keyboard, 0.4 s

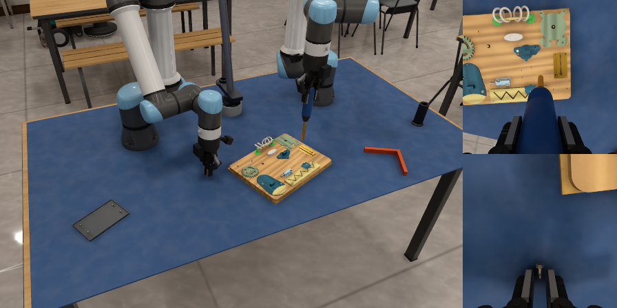R -77 898 1026, -6 100 -5, 59 -1 -81, 11. L 261 635 1100, 0 100 1, 78 0 63, 32. Camera 925, 0 63 78, 100 -1 0

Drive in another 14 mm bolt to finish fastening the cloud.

R> f1 w1 x3 L> x32
